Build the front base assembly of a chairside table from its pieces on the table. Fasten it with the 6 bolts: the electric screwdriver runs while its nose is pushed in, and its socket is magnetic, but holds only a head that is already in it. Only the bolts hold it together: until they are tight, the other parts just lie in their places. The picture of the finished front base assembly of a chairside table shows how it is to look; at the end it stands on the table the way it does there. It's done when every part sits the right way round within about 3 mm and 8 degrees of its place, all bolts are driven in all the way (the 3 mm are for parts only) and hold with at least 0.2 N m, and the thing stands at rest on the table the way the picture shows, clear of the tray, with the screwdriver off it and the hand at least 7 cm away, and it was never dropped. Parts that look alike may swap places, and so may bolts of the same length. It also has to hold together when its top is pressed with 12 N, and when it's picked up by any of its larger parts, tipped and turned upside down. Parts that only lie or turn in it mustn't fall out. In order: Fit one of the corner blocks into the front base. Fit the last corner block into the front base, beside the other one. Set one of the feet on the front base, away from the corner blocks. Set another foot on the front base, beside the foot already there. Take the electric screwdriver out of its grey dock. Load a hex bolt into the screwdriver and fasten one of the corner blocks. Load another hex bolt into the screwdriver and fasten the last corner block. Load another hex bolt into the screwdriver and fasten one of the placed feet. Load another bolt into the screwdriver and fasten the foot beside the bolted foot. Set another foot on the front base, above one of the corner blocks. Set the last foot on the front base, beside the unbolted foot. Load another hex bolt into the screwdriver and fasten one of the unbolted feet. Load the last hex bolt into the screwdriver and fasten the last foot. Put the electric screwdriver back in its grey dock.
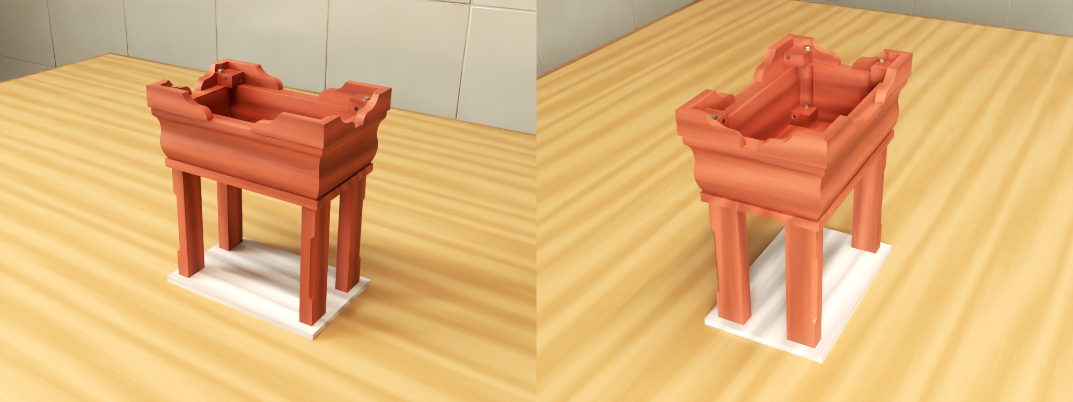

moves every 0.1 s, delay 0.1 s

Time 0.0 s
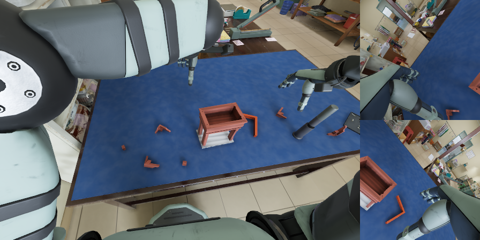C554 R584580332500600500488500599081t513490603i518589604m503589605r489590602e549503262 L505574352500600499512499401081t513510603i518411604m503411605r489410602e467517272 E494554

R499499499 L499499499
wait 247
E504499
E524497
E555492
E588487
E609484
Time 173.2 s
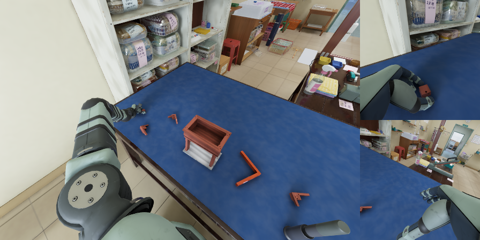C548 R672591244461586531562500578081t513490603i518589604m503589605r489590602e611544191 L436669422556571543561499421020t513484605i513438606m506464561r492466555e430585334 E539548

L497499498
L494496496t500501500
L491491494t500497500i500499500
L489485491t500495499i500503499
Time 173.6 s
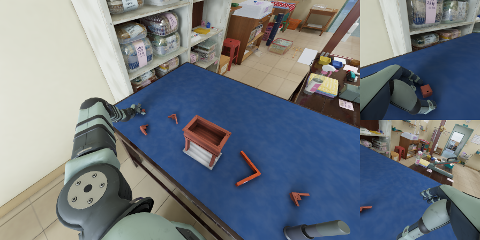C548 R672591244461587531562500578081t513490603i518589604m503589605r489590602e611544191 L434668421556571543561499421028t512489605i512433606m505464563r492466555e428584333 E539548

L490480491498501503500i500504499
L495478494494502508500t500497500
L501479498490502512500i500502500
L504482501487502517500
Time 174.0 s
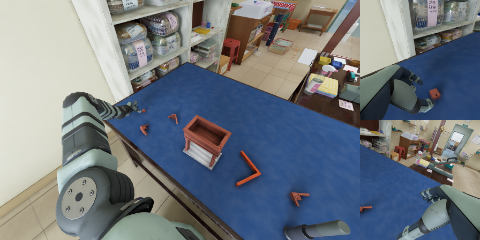C548 R672591244461587531562500578081t513490603i518589604m503589605r489590602e611544191 L431661418553576539560499420022t512484604i512437605m505464563r492466555e422575330 E539548

L505485503486501519500
L505489504487499518500
L504493504490498515500
L504498503494498510500
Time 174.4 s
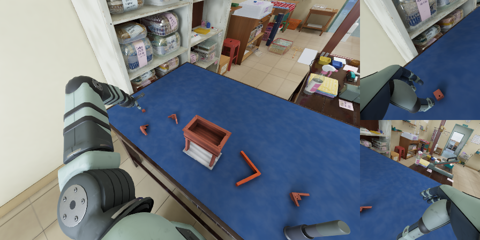C548 R672591244461587531562501578081t513490603i518589604m503589605r489590602e611544191 L432655418531593521559499420021t512484605i513437605m505464563r492466555e431564334 E539548

L503500501496499506500
L502500500
hold
hold
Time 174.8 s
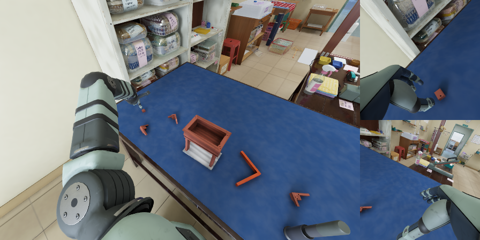C548 R671591244461587531562500578081t513490603i518589604m503589605r489590602e611544191 L433655419521597515561499421021t512484605i513437605m505464563r492466555e439564337 E539548

hold
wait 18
L499500500
L500505501500501500500
L501510501501502501500
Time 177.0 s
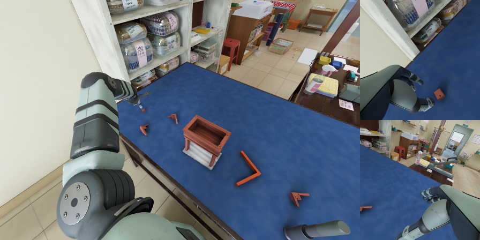C548 R671591244461586531562500578081t513490603i518589604m503589605r489590602e611544191 L433655419521597515561499421021t512484605i513437605m505464563r492466555e439564337 E539548

L501513502501502501500
L502513502500502500500
L502512502
L502511501501501500500
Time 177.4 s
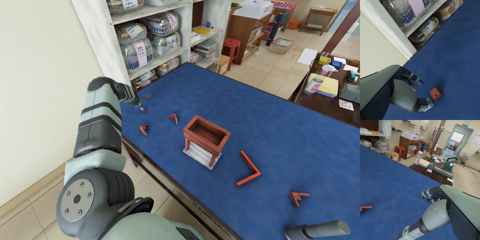C548 R671591244461587531562500578081t513490603i518589604m503589605r489590602e611544191 L434661420521597515558500419020t512484605i513437605m505464563r492466555e441569338 E539548

L502510501
L502508501
L502507500
L501506499
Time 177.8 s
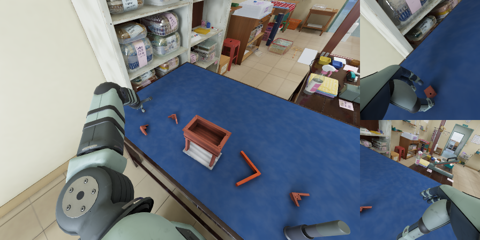C548 R671591244461587531562500578081t513490603i518589604m503589605r489590602e611544191 L435666421521597515558500418020t512484605i513437605m505464563r492466555e443574339 E539548

L500504500
L500502500t500497500i500502500
L500501499t500495500i500505500
Lt500494500i500505500
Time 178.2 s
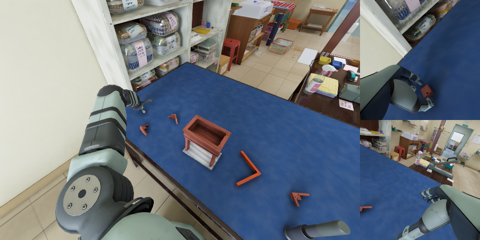C548 R671591244461587531562500578081t513490603i518589604m503589605r489590602e611544191 L435668422521597515558501418020t513483605i513438605m505464563r492466555e444576339 E539548

Lt500494500i500505500
Lt500495500i500505500
Lt500497499i500503499
Lt501491497i501510497m500500498r500500499
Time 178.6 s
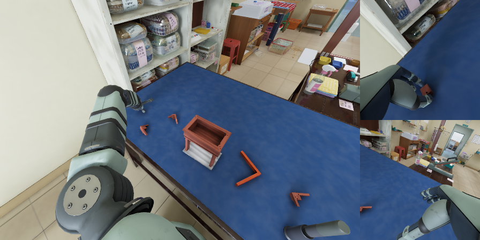C548 R671591244461587531562500578081t513490603i518589604m503589605r489590602e611544191 L435668422521597515558501418010t513476605i513443605m505464563r492466555e444576339 E539548

Lt501484495i502516495m501500497r500500497
Lt502481494i503518494
Lm500500497
Lm500500497r500500498
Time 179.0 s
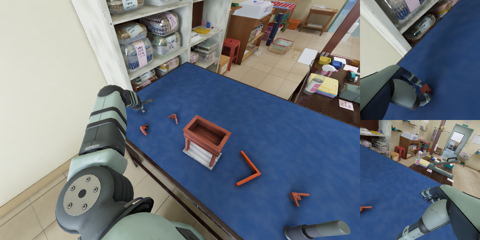C548 R671591244461587531562500578081t513490603i518589604m503589605r489590602e611544191 L435668422521597515558501418005t513473604i513447605m506464560r492466553e444576339 E539548

Lt501485495i502515495r500500498
Lt501487496i501513496m500500497r500500498
Lt501489497i501511497r500500498
Lt501491497i501509497m500500497r500500498
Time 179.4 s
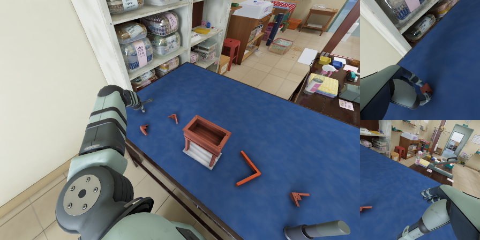C548 R671591244461587531562500578081t513490603i518589604m503589605r489590602e611544191 L435668422521597515558501418005t513473604i514447605m506464557r492466551e444576339 E539548

Lt501493498i501508498r500499498
Lt501495499i500506499m500499498
Lt501496499i500504499m500499500r500499499
Lt500497499i500504499r500499500
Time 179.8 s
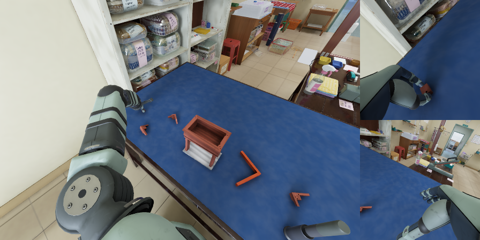C548 R671591244461587531562500578081t513490603i518589604m503589605r489590602e611544191 L435668422521597515558501418006t513474604i513446605m506463554r492465548e444576339 E539548

Lt500498499i500502499m500500502r500500501
Lm500500503r500500502
Lm500500503r500501503
Lt501493498i501507498r500500502
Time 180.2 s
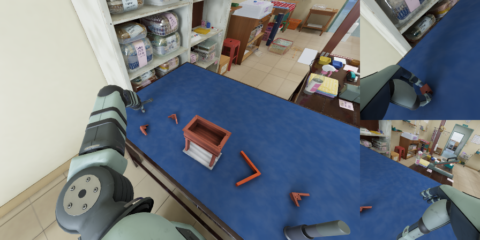C548 R671591244461587531562500578081t513490603i518589604m503589605r489590602e611544191 L435668422521597515558501418007t513474604i513446605m506463555r492465549e444576339 E539548

Lt501489497i502512497m500500499r500500499
Lt502485495i503515495
Lt502484495i503516495m500500498
Lt501484495m500500498r500499498
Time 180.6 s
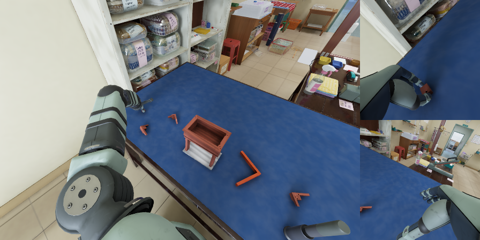C548 R671591244461587531562500578081t513490603i518589604m503589605r489590602e611544191 L435668422521597515558501418006t513473604i513447605m506463556r492465550e444576339 E539548

Lt501486495i501514495
Lt501487496i501513495m500499498r500499498
Lt501490497i501510497
Lt501492498i501508498
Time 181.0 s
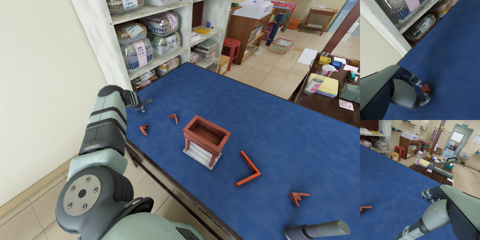C548 R671591244461587531562500578081t513490603i518589604m503589605r489590602e611544191 L435668422521597515558501418006t513473604i513447605m506463554r492464548e444576339 E539548

Lt501493498
Li501508498
Lt501495499i501505499
L499495499t501496499i501504499m500500501r500500501
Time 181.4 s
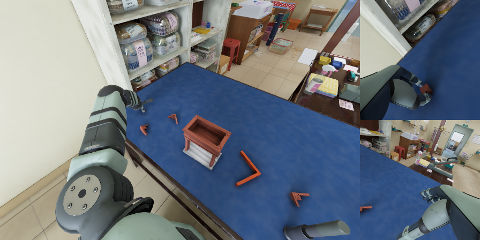C548 R671591244461587531562500578081t513490603i518589604m503589605r489590602e611544191 L435668422521597515558501418007t513474604i513447605m506462553r492464547e444576339 E539548

L499489498t500497499m500501502r500501502
L502481496t500498499i500503499m500501503r500501503
L507475493t500497499m500501503
L512470489499500499500t500494499i500505499
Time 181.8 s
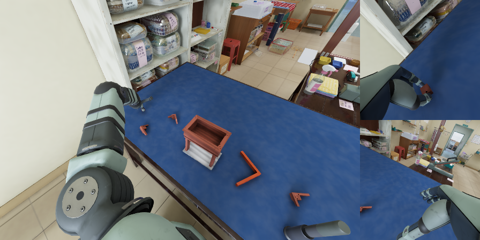C548 R671591244461587531562500578081t513490603i518589604m503589605r489590602e611544191 L436664421521597515558501418007t513475604i513446605m506463555r492465549e442571339 E539548

L515467487498499499500t501490498i502509498m500499500
L520465483498498498500t501488497i502512496m500499498r500499498
L525465479497498497500t501492498i502510497
L528467477496498497500t501494499i501508498m500500498
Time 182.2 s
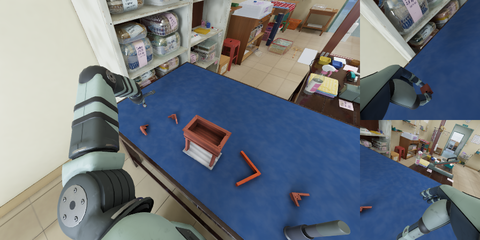C548 R671591244461587531562500578081t513490603i518589604m503589605r489590602e611544191 L443650416523596514559498419006t513473604i513447605m506463555r492465549e440556335 E539548

L530469476496498497500t500495499i500505499
L530472475495497496500t500496499i500504499m500500501r500501501
L531474474494497495500t500497499i500503499m500500502r500501502
L532476473494497495500t500498499i500502499m500501503
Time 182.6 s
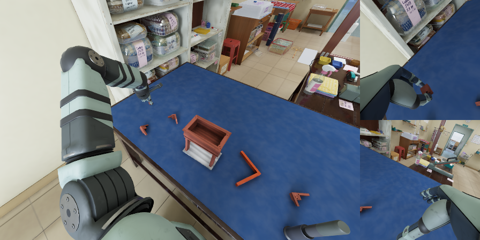C548 R671591244461586531562500578081t513490603i518589604m503589605r489590602e611544191 L456636405527596509561490422007t513474605i513447605m506463554r492464548e440543330 E539548

L533478473495496495500m500501503r500501503
L534479473494496495500m500500503
L535479473494497495500t500494499i501506499
L535481473494497495500t501490498i502510498m499500500r500500499
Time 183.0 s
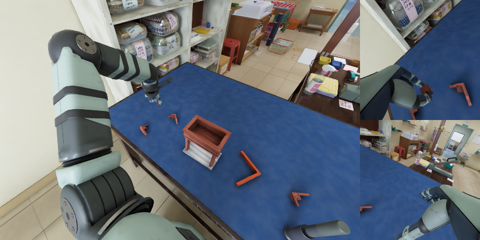C548 R671591244461586531562500578081t513490603i518589604m503589605r489590602e611544191 L471626394534594503565479427007t513475604i513446605m506464557r492466551e443534326 E539548

L535484471494496495500t501487497i502512497m500500498r500500498
L534486470494496494500t501491497i501509497
L534486470494496494500t500494498i500507498m500500497r500500498
L535489470493496494500t500496499i500505499r500499498
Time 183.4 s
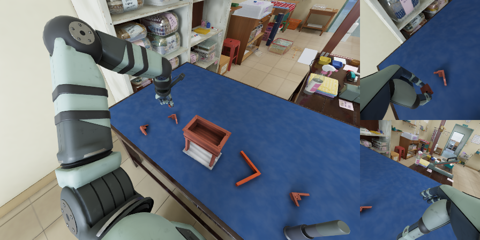C548 R671591244460586531562500578081t513490603i518589604m503589605r489590602e610544191 L487619381542591498567468433006t513473604i513447605m506463556r492466550e448528322 E539548

L536492470493496494500t500497499i500503499m500500499r500499499
L537495470494497495500m500500502r500500501
L536497469494497495500t500498499i500502499m500500503r500500503
L536500469494496494500t500498500m500500503r500501503
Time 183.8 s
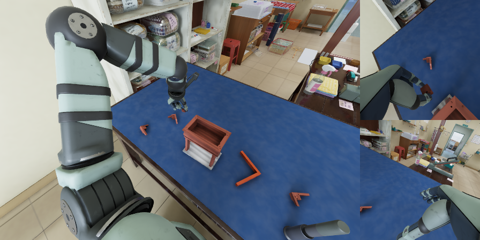C548 R671591244461586531562500578081t513490603i518589604m503589605r489590602e610544191 L504615368549587493567457440007t513474604i513447605m506463555r492465549e454524320 E539548

L537502470495497495500t501496499i501504499m500500502
L536507471495497496500t501491498i501508498
L535513472496497496500i501509498m500500498r500499498
L531517476497498496500r500500498
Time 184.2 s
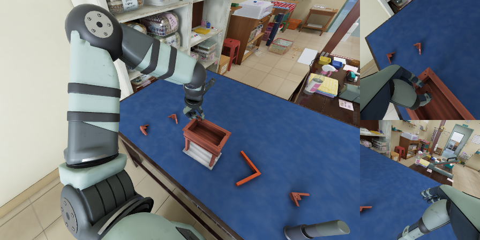C548 R671591244461586531562500578081t513490603i518589604m503589605r489590602e610544191 L521616355556582489567447448006t513474604i513447605m506464558r492466552e462524320 E539548

L526520480498499497500t500493498i501507498m500500497r500500498
L519518485t500495499i501505499m500499498r500499498
L512515490t500497499i501504499m500499500r500499499
L505509495i500503499m500500501r500500501
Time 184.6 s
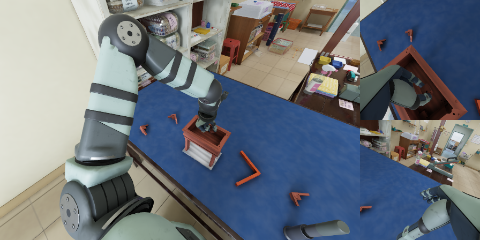C548 R671591244460586531562500578081t513490603i518589604m503589605r489590602e610544191 L534624346559580488566444451006t513474604i513447605m506463555r492465549e473528322 E539548

Lt500498499i500502499m500500503r500501502
Lt500498500r500501503
Lt500496499i500504499m500500503
Lt501492498i501508498m500500501r500500501
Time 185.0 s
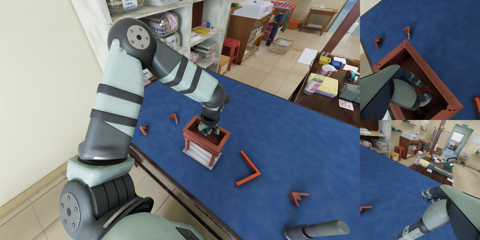C548 R671591244460586531562500578081t513490603i518589604m503589605r489590602e610544191 L535627345559580488566443451007t513475604i513446605m506463557r492466551e475529323 E539548

Lt501489497i502510497m500500498r500499498
Lt501490497
Lt501491498m500500497
Li501509498m500500498r500499498
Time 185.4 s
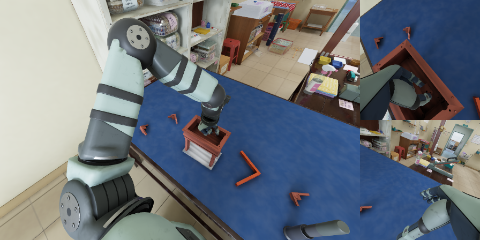C548 R671591244460586531562500578081t513490603i518589604m503589605r489590602e610544191 L535627345559580488566443451006t513473604i513447605m506463556r492465550e475529323 E539548

Lm500500498
Lt501492498i501508498m500499498r500499498
Lt501495498i501506498r500500499
Lt500495499i500505499m499500500
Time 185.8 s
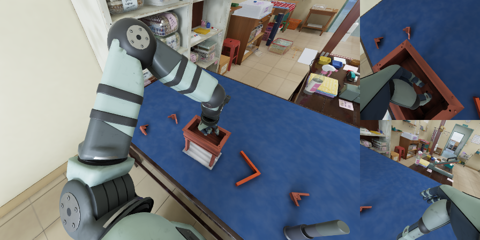C548 R671591244460586531562500578081t513490603i518589604m503589605r489590602e610544191 L535627345559580488566443451006t513474604i513447605m506462553r492464548e475529323 E539548

Lt500496499i500504499m500501502r500501502
Lt500497499i500503499m500501503r500501503
Li500503499m500500504r500501503
Lt500498500m500500503r500501502
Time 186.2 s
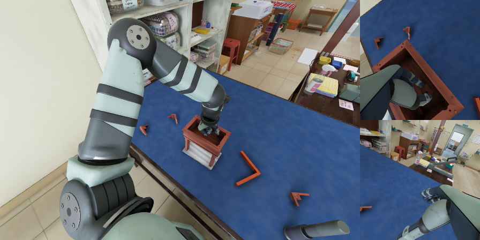C548 R671591244460586531562500578081t513490603i518589604m503589605r489590602e610544191 L535627345559580488566443451007t513474604i513446605m506463555r492465550e475529323 E539548

Lt500497499m500500503r500501502
Lt501494499i501506499m500500501r500500501
Lm500500499r500499499
Li501505499
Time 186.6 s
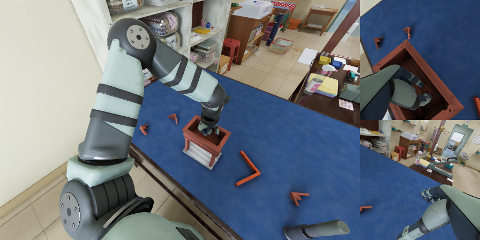C548 R671591244460586531562500578081t513490603i518589604m503589605r489590602e610544191 L535627345559580488566443451007t513474604i513446605m506463558r492466552e475529323 E539548

Lt500496499r500500499
Lt500497499i500503499
Lt500498499m500500501r500501501
Li500502499
Lt500498500m500500502r500500502
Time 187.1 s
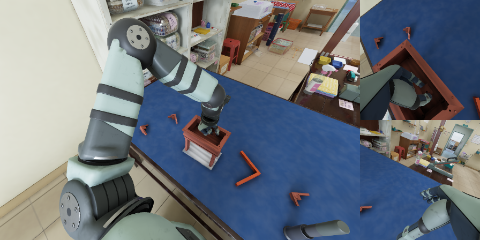C548 R671591244460586531562500578081t513490603i518589604m503589605r489590602e610544191 L535627345559580488566443451007t513475604i513446605m506463557r492465551e475529323 E539548

Lt500496499i500503499
Lt500492498i501506498m499500500r500499500
Li501508498m500500498r500500498
Lt501491498i501509498r500500498
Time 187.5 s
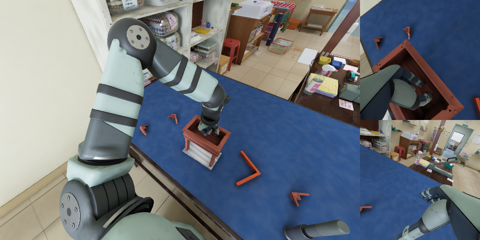C548 R671591244460586531562500578081t513490603i518589604m503589605r489590602e610544191 L535627345559580488566443451007t513474604i513446605m506463559r492465552e475529323 E539548

Lt501489497i501510497m500500497r500500498
Lr500500498
Lt501492498i501508498m500500498
Lt501494499i501505499m500499498r500499498
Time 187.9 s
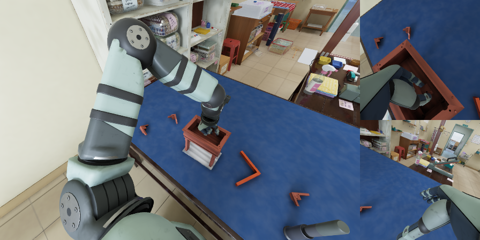C548 R671591244460586531562500578081t513490603i518589604m503589605r489590602e610544191 L535627345559580488566443451006t512474604i513447605m505463555r492465549e475529323 E539548

Lt501496499i501504499m500499499r500499499
Lt501497499i501504499m500500501r500500501
Lt500498499i500503499m500501503r500501502
Li500502500m500501503r500501503
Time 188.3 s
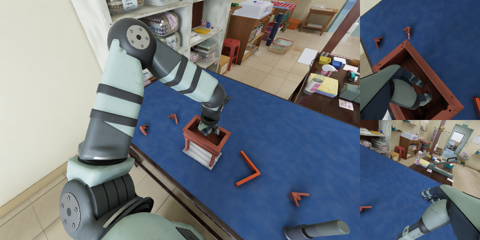C548 R671591244460586531562500578081t513490603i518589604m503589605r489590602e610544191 L535627345559580488566443451007t513474604i513447605m506463555r492465549e475529323 E539548

Lm500500503r500501503
Lt501494499i501505499
Lt501495499m500499500r500499500
Lt500497500i500504499r500499499
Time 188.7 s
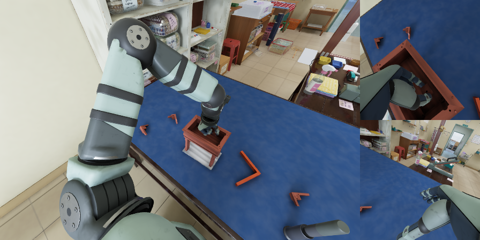C548 R671591244460586531562500578081t513490603i518589604m503589605r489590602e610544191 L535627345559580488566443451007t513474604i513446606m506463558r492466552e475529323 E539548

Lt500498500i500503499
Lm500501501r500501501
Li500502499m500501502
Lt500498499
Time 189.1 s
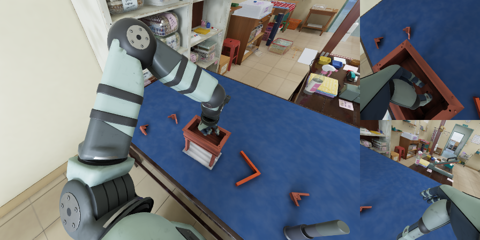C548 R671591244460586531562500578081t513490603i518589604m503589605r489590602e610544191 L535627345559580488566443451007t513475605i513446605m506463558r492466552e475529323 E539548

Li500501500m500500502r500500501
Li500502500r500500501
Lt500495499i501505499
Lt500494499i501507498m500500498r500500499
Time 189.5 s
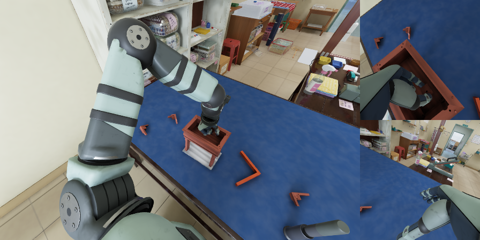C548 R671591244460586531562500578081t513490603i518589604m503589605r489590602e610544191 L535627345559580488566443451007t513474604i513446605m506464560r492466553e475529323 E539548

Li501506499r500499498
Lt500496499i500504499m500500498
L499500500i500503499
L502503499501499499500t500497499i500502499
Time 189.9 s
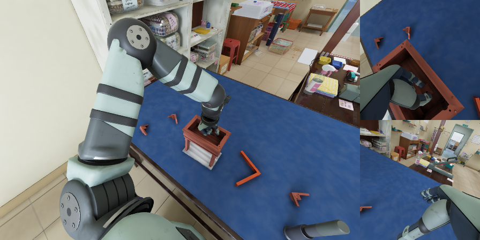C548 R671591244460586531562500578081t513490603i518589604m503589605r489590602e610544191 L535627345559580488566443451007t513474604i513446605m506463558r492465551e475529323 E539548

L504506498502498499500t500498500m500500501r500501501
L505506498503498499500
L506506497503498499500t501496499i501505499
L505506497502498499500i501504499
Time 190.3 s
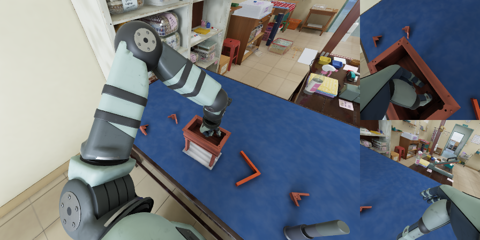C548 R671591244460586531562500578081t513490603i518589604m503589605r489590602e610544191 L538629344560579492567444450007t512475605i513446605m506464559r492466552e478530323 E539548

L504506498502498499500t500496499i500503500
L503505499t500497499
L503505499t500496499i500504499
L503504499t500497499
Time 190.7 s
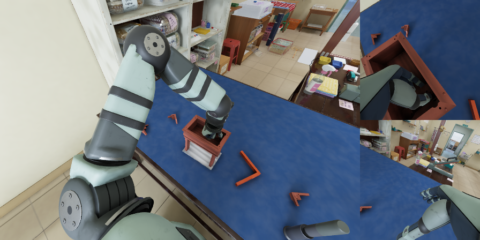C548 R671591244460586531562500578081t513490603i518589604m503589605r489590602e610544191 L540632344561579495567445451007t513474604i513446606m506464559r492466552e481532323 E539548

L502503499t500498499i500503499
L501502499t500498500i500502500r500500501
L500501499m499500501
Lt501496499i501504499
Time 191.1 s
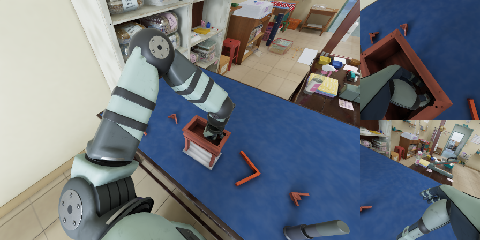C548 R671591244460586531562500578081t513490603i518589604m503589605r489590602e610544191 L541633343561579495567445451007t513475604i513446606m506464559r492466552e483533323 E539548

Lt500497499m499500500
L499501500i500503499
L499500500t500498500i500502500
Lm501500501e504498497
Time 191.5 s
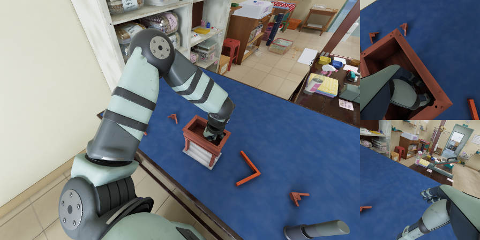C548 R671591244460586531562500578081t513490603i518589604m503589605r489590602e610544191 L542634343561579495567445451007t513475604i513447605m505464559r492466553e484533323 E539548

hold
Lm500500501
Li500501499r500500501
Lt500499499
